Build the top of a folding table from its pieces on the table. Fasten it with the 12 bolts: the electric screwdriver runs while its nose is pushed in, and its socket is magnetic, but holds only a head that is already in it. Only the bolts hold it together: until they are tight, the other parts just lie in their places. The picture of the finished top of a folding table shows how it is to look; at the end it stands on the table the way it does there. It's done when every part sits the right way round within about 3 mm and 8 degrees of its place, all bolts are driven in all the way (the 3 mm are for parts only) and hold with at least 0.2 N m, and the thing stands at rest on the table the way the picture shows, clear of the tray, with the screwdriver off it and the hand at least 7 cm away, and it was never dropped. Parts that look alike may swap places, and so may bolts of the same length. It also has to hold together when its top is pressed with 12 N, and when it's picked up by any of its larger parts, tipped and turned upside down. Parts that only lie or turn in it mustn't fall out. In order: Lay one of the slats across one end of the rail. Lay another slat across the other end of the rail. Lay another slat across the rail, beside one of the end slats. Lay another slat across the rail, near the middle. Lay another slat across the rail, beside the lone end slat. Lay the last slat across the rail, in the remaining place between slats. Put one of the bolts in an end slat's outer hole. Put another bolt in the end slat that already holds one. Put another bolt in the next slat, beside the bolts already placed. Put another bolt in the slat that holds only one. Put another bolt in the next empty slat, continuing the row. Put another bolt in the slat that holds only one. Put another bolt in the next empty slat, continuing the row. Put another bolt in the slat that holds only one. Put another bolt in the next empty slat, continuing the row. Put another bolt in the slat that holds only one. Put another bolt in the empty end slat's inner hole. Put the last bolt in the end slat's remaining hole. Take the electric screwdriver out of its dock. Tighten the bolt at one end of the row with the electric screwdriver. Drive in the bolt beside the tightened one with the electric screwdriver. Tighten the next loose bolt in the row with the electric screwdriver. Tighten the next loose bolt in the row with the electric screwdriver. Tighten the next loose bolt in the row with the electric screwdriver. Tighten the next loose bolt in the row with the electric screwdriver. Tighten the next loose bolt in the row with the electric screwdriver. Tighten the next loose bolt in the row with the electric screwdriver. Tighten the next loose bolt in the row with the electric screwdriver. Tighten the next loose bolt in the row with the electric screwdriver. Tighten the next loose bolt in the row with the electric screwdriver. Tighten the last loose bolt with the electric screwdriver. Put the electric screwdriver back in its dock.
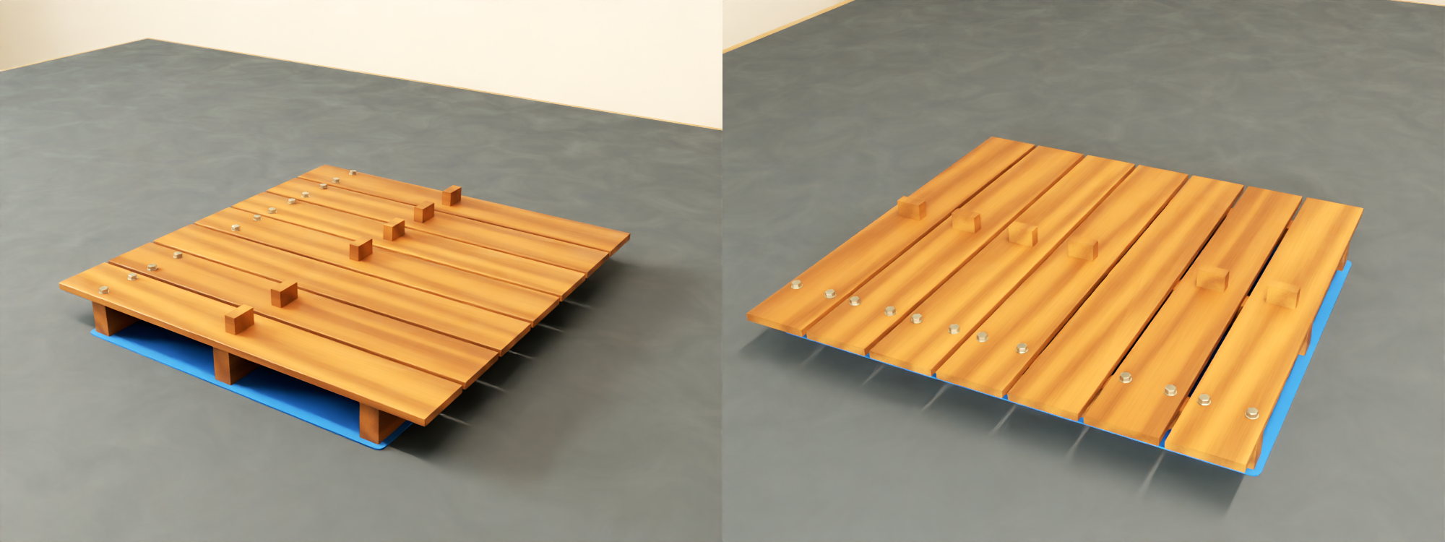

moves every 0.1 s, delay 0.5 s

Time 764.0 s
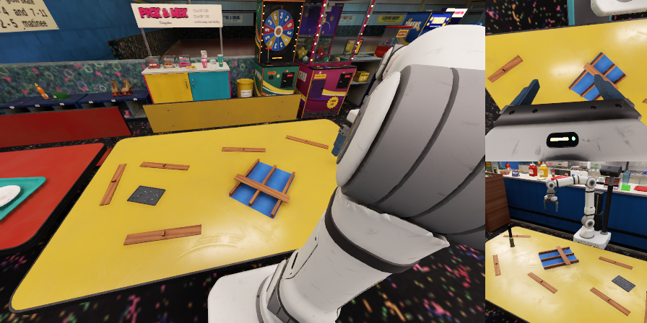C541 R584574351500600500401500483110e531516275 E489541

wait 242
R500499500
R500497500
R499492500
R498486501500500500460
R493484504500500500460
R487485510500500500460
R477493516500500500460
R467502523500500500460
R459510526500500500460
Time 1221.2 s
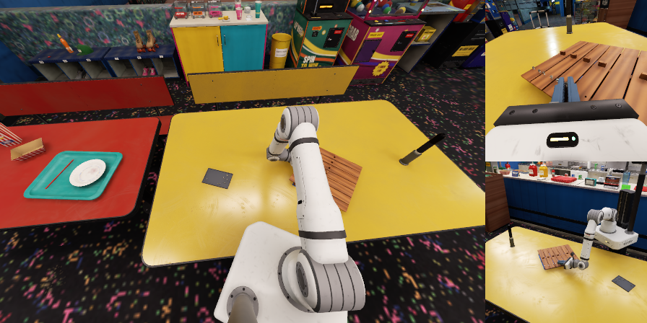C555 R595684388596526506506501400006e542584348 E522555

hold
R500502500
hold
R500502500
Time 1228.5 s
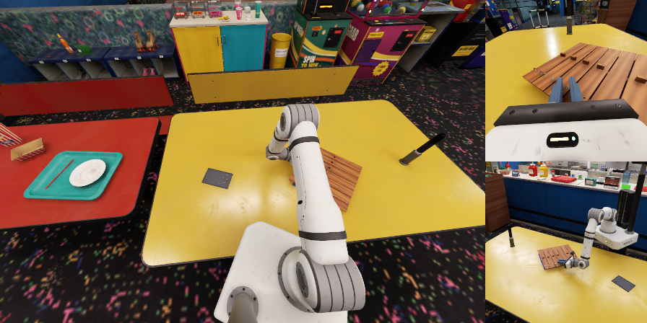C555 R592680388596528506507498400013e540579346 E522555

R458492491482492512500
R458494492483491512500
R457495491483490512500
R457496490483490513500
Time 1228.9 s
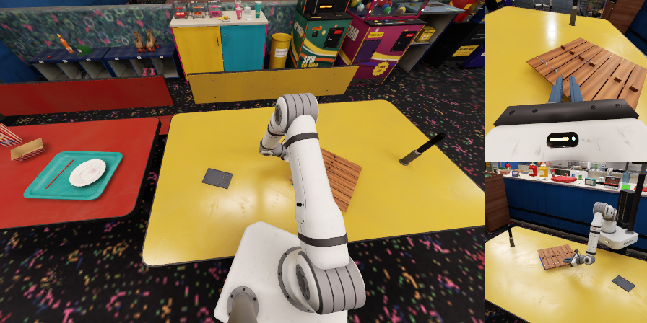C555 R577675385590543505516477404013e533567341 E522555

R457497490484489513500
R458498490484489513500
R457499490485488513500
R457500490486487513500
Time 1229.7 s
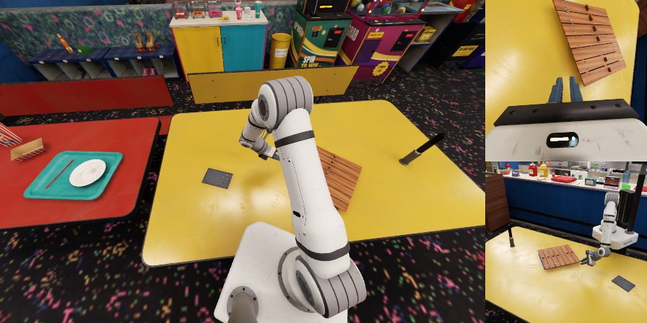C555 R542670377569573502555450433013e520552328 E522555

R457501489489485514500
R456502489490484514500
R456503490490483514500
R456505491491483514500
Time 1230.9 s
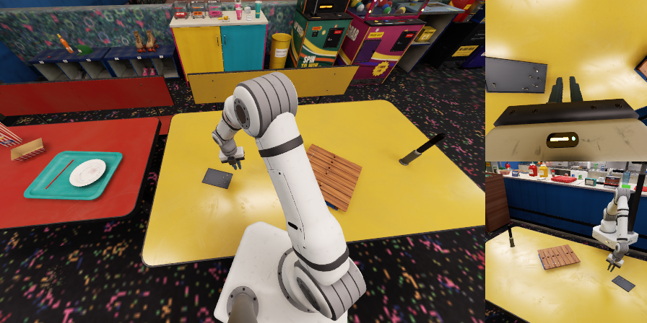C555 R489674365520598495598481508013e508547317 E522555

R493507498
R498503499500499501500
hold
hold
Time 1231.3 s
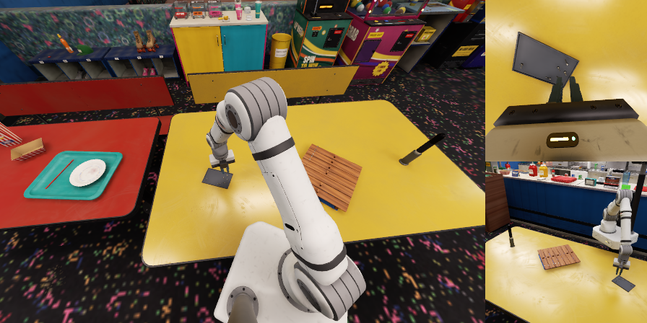C555 R475678362505600493596497528013e504549317 E522555

hold
hold
hold
hold
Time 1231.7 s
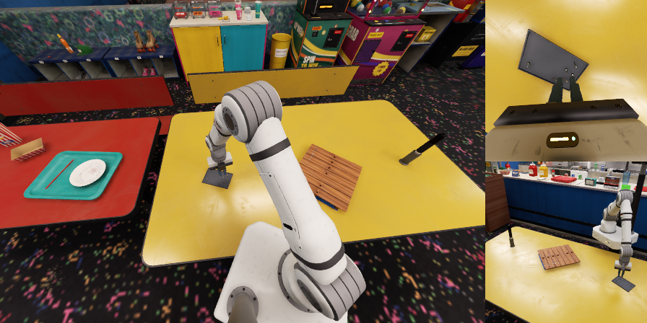C555 R473681362503600493595500531013e503551318 E522555

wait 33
R500501500
R500503501
R500507502
R500513503500499500500
R499518504500498500500
R498518503500498500500
R498515502
R499511501
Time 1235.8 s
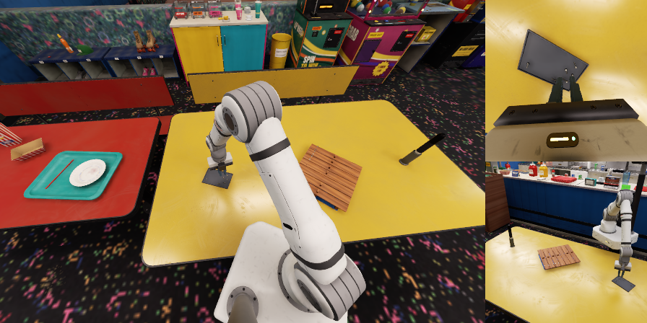C554 R473681362502600493595500530013e503552319 E522555

R500508500
R501506500
R501504500
R500503500
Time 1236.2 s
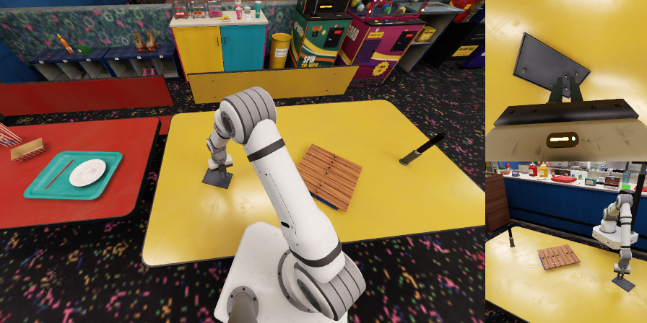C555 R473688363503600493595500533013e501557322 E522555

R500503500
R500503500
R500502500
R500502500
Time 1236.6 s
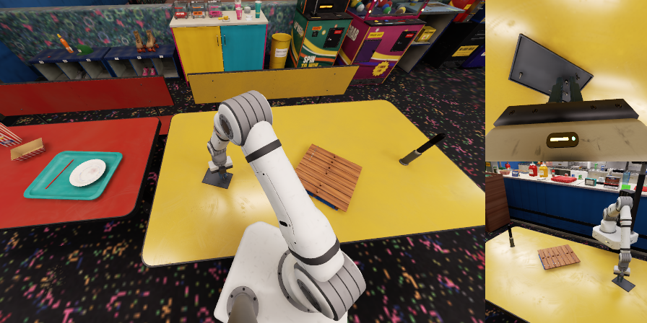C555 R473692363503600493595500533013e500559323 E522555

R500501500500500500487
hold
hold
hold
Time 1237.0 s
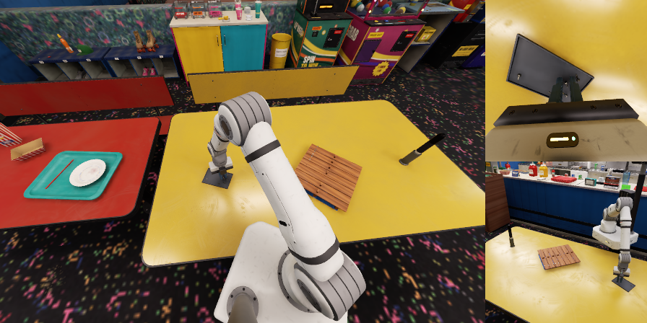C555 R473693363503600493595500533013e500560324 E522555

hold
hold
hold
hold
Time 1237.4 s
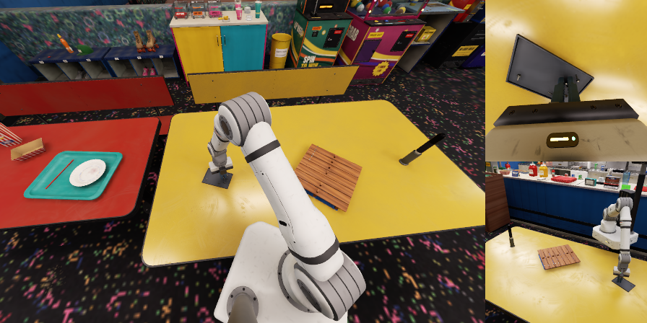C554 R473693364503600493595500533006e500560324 E522555

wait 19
R500500500
R500496500
R501490499
R504483500500502498500
R511480502500505496500
R519480504501509493500
R529482506503513490500
R537484507504516487500
R542486508505518486500
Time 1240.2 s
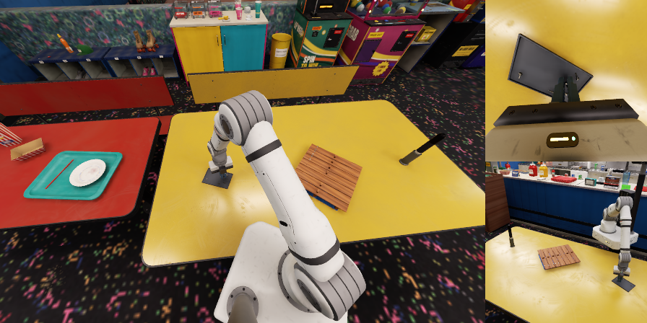C555 R474689363503600493595499532006e501557322 E522555

R544487507507519485500
R545489507508519485500
R544491507508519486500
R544492507509518486500
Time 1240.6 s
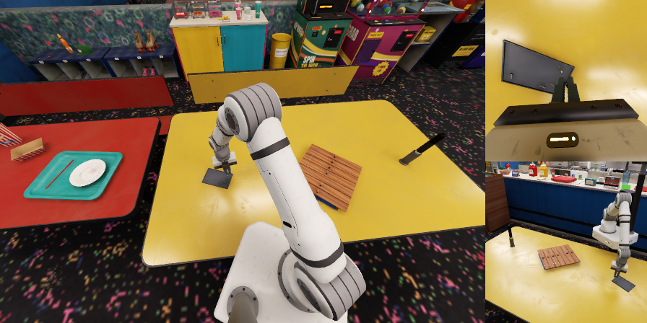C554 R484682366515599495598486515006e505552321 E522555

R545493507510518485500
R544493507511517486500
R544494508511517486500
R544495508512517486500
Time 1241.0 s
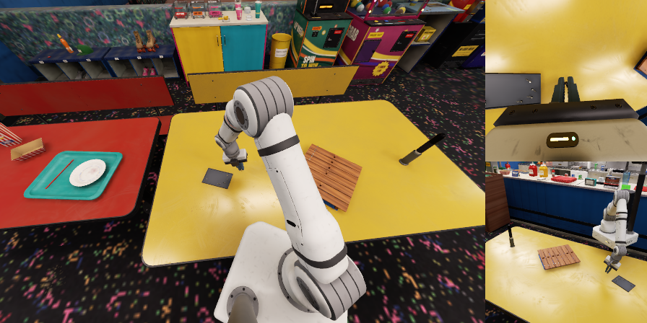C554 R502677368533594498593467486006e510549321 E522555

R544496508514516486500
R543496508514515487500
R543496508515515487500
R543497507516514487500
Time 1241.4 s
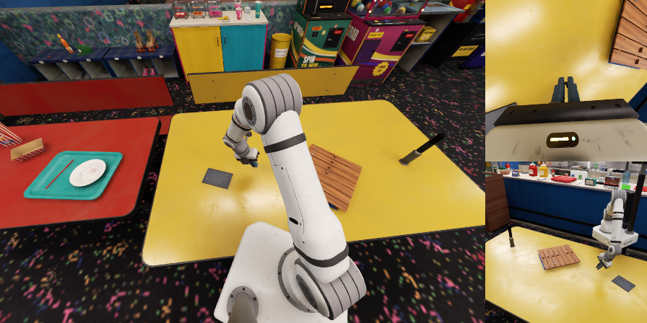C555 R520674371550586500579454458006e514549323 E522555

R543498506517514487500
R543498505517513487500
R544498505517512487500
R544499506518511487500
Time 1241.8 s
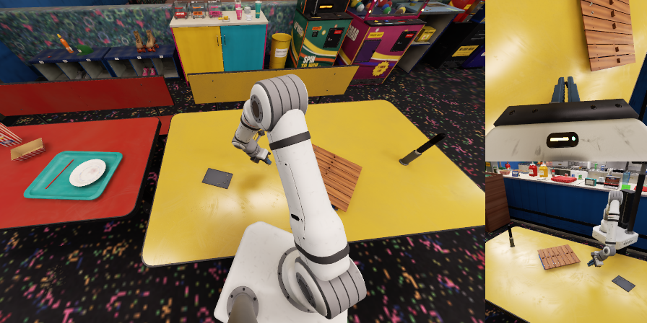C555 R538673374566575503557453433006e518552327 E522555

R544500507518511488500
R544501508519510488500
R544502509520509488500
R543503508520508488500
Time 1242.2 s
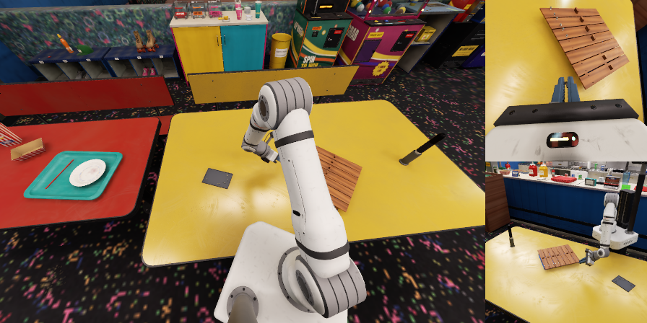C555 R555672377579561505535463414006e523556332 E522555

R540505507519507488500
R537508506518505489500
R530511505515504491500
R520513504510503495500
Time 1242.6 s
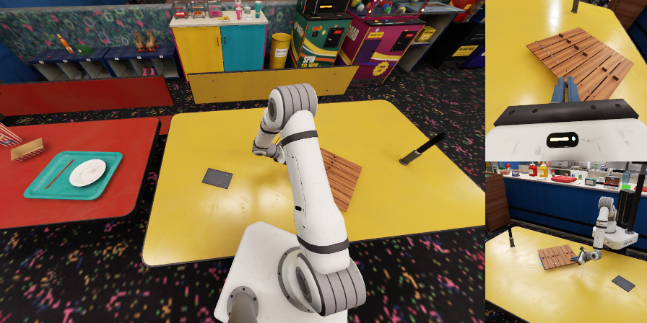C555 R573673380589545507516484403006e530563338 E522555

R511513502505501497500
R505510501
R501507500
R500503500501500500500
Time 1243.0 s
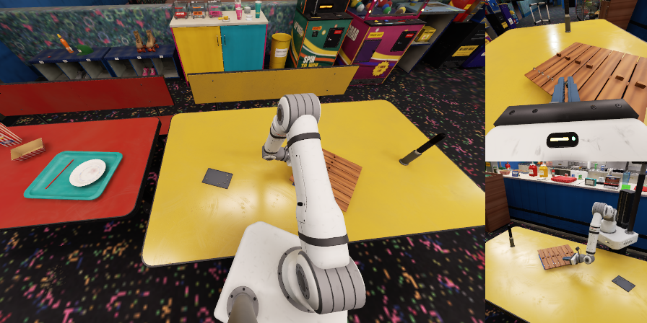C555 R589676382595529508507507400006e538573344 E522555

hold
R500500500
hold
hold
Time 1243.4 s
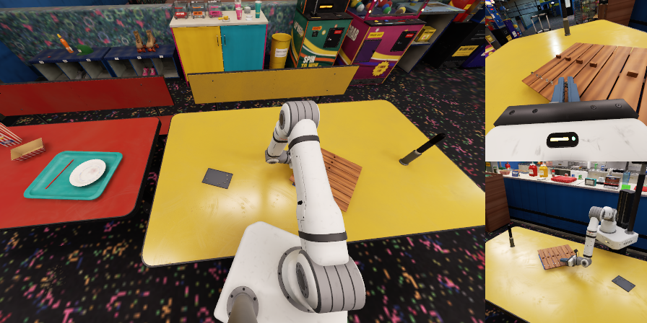C555 R592681383596526509506511401006e540579346 E522555

hold
hold
hold
hold
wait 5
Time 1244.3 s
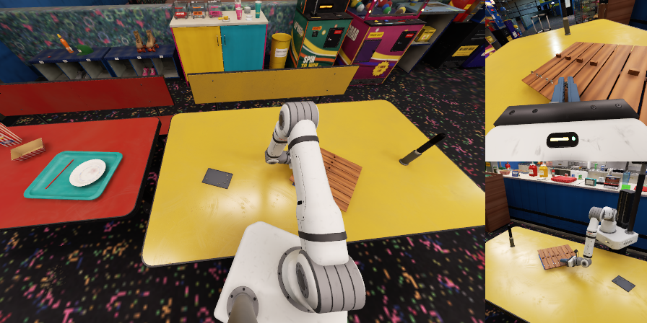C555 R592681383596526509506512401006e540579346 E522555

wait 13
R500500500
R500502502499500500500
R500503504
R501504503
R501504501
R500503500
R499502500
R499501501
R500501501
hold
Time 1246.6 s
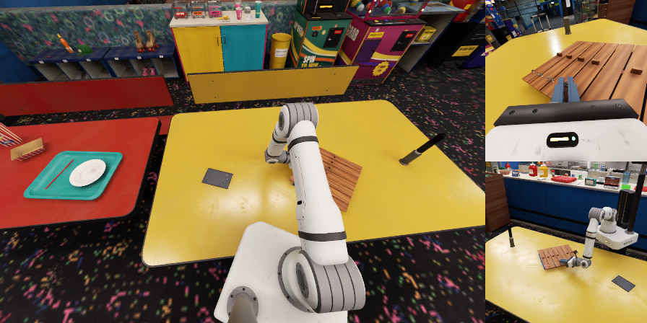C555 R592683384596526509506511401006e540581347 E522555

R499501500
R499501499
hold
R500500499
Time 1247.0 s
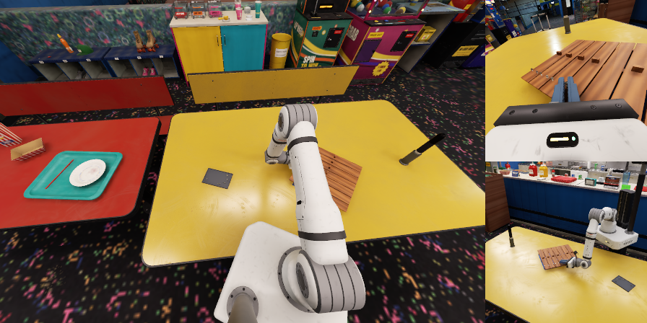C555 R592683385596526509506511401006e540582347 E522555

hold
R501500499
hold
R501501499
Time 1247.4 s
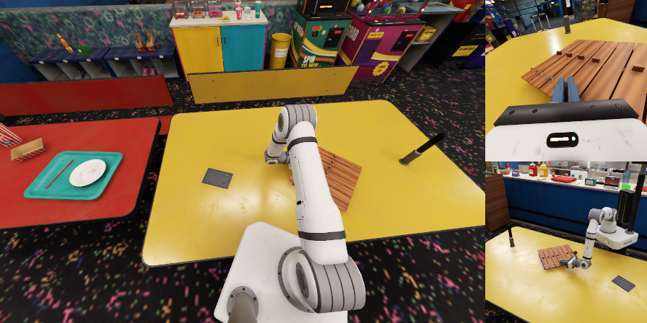C555 R592684384596526509506511401006e539582347 E522555

R501501500
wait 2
R500501500
hold
R499502500
hold
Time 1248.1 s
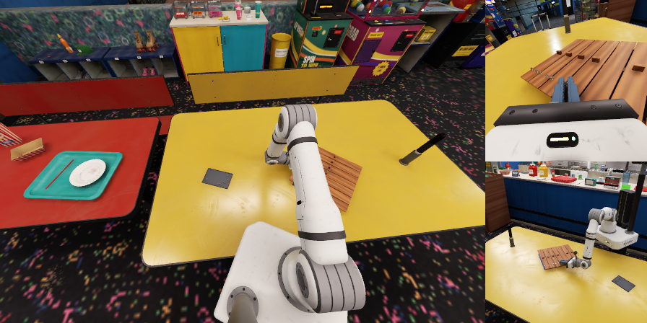C555 R592684384596526509506511401006e540582348 E522555

R500502499
hold
R500501499
hold
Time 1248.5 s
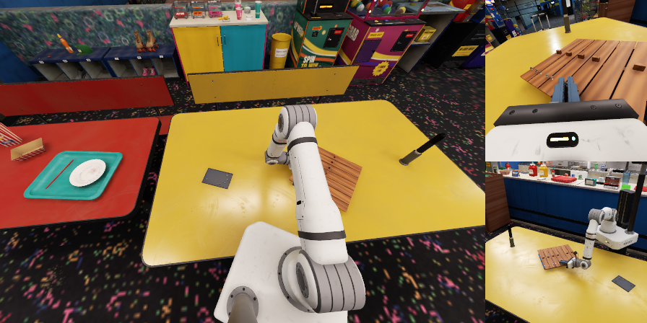C555 R592685384596526509506511401006e540583348 E522555

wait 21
R500501500499500501515
R500501500499500501505
R500501500500500500500
R500501499
hold
hold
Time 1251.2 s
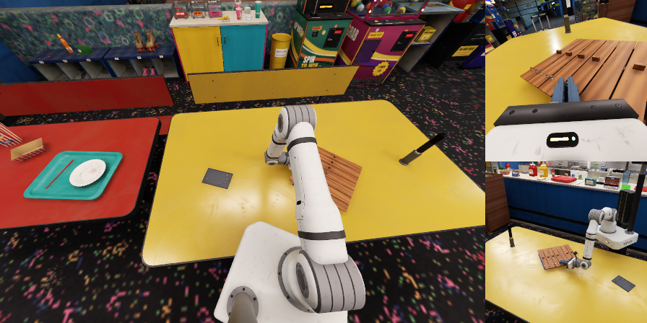C555 R592685384596526509506511401006e540583348 E522555

R500499500
R499495500500500501500
R499490499500500501505
R493485497501500503500
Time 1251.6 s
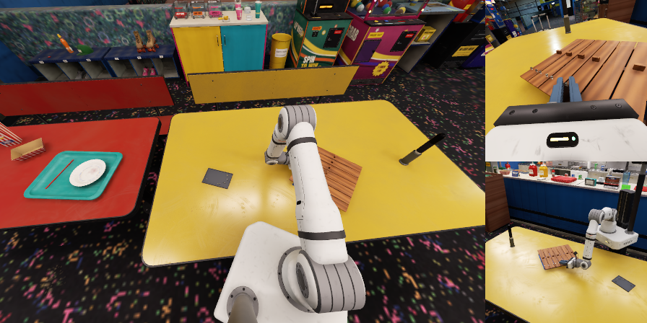C555 R592685384596525509506511401011e540583348 E522555

R485483495501500505500
R471483492502501510497
R460485490502502514500
R450487488503502517500
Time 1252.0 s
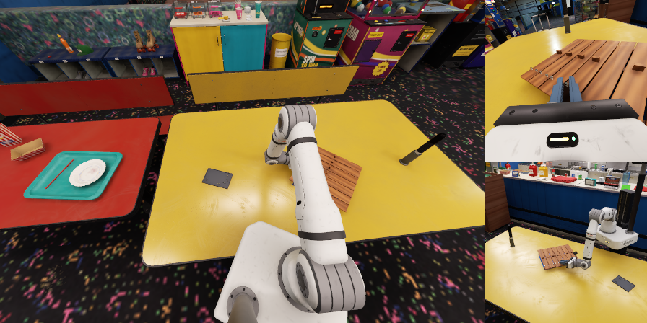C555 R591684384596526509506511401011e539581347 E522555

R446491486503502518500
R445493486502502519500
R447494487502503519500
R448495487502503519500
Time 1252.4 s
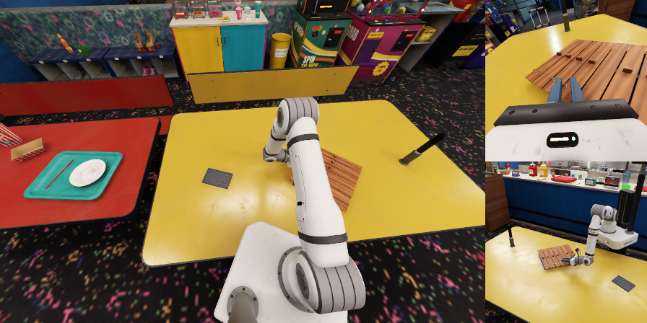C555 R583677382593536509504514401015e534568341 E522555

R447497487502503519500
R445497486502503519500
R444497486502504519500
R444498486501504519500
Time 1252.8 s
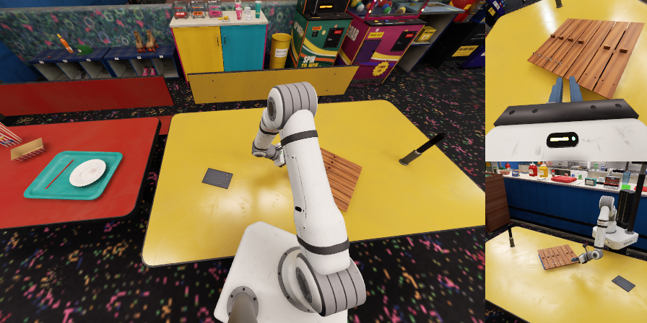C555 R562673376581557509498518402013e525555331 E522555

R445501486501504520500
R445502487501504520500
R446502487500505519500
R445504486500505519500
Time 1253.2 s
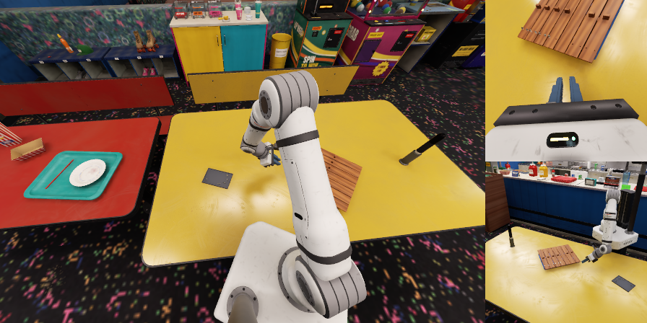C555 R540671371564576508489519403013e519546322 E522555

R444506485500504519500
R445508485500504519500
R446509486499505519500
R449511487499505519500
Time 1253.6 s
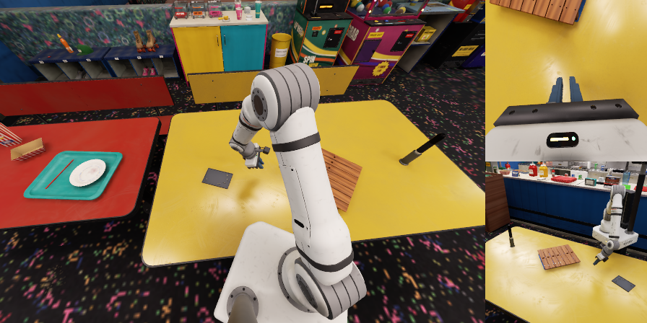C554 R518670365542590507479517404013e516541315 E522555

R452514488499504518500
R460515490499503515500
R470514493499502511500
R482511496499502507500
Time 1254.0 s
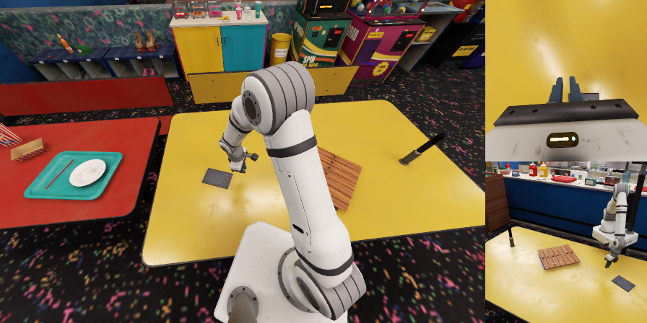C554 R496673359518598505469511405013e511540312 E522555

R493507498
R499503499
R500501500
hold
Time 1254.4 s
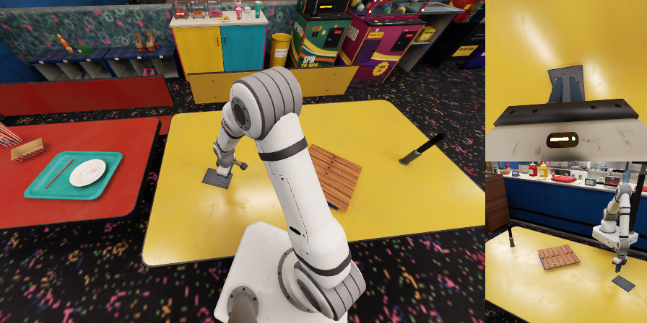C555 R478678355496600504463502407013e507543312 E522555

R500500500
hold
hold
hold
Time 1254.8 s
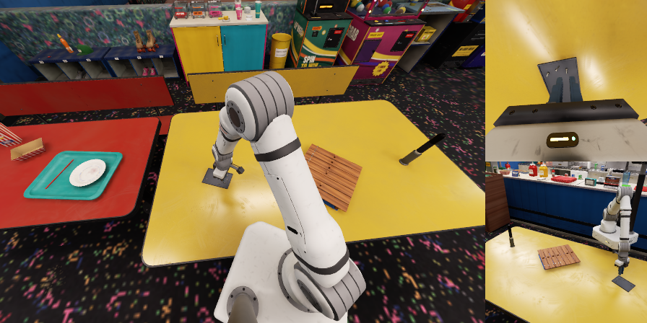C555 R475681354492600503461500408013e506544313 E522555

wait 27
R500500500500500500503
R501503500500501500500
R502507499500503500500
R503514498500507500496
R504518497500509500500
R503517497500507500500
R502513499500505500500
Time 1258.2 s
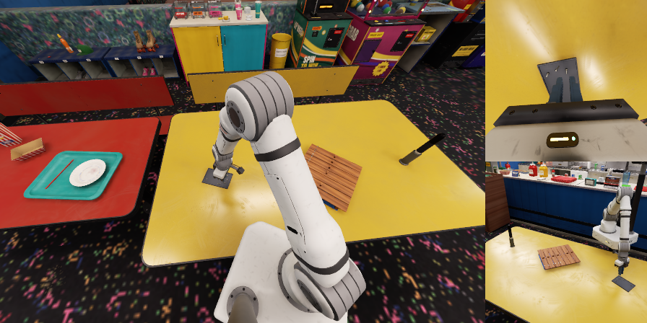C555 R475681354492600503461499408013e506544314 E522555

R500510499
R500508500
R500506499
R500504500
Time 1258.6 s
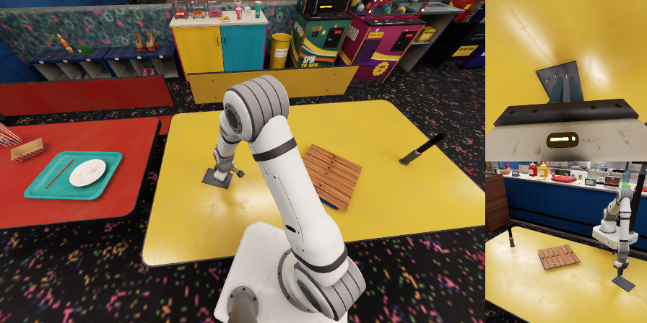C555 R476687353492600503453499412011e504548316 E522555

R500503500
R500504500
R500504500
R500504500
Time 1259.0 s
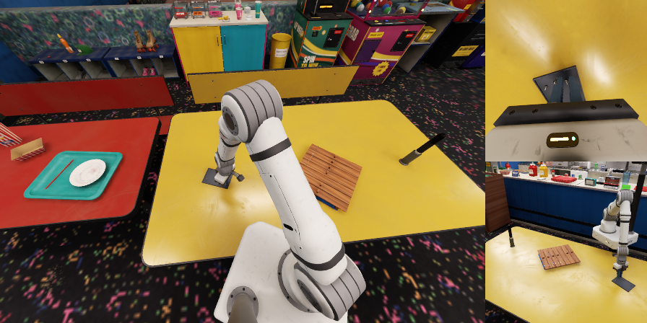C555 R477691353492600504450499413011e503551318 E522555

hold
R500502500500500500489
hold
hold
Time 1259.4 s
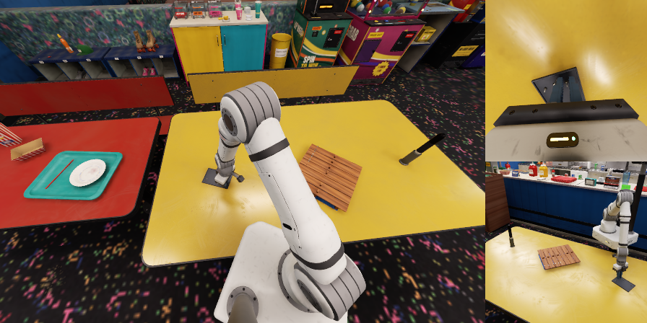C555 R477693353492600504450499413011e503552319 E522555

hold
hold
hold
hold
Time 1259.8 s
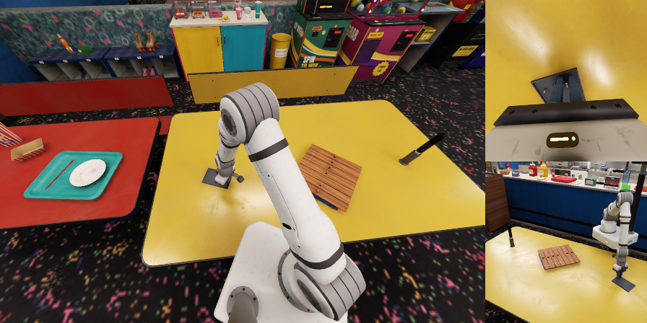C554 R476693353492600504450499413006e502552319 E522555

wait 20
R500500499
R500495499
R501488500
R507482502501499498500
R514479503501498495500
R524480505500497491500
R533482508500496488500
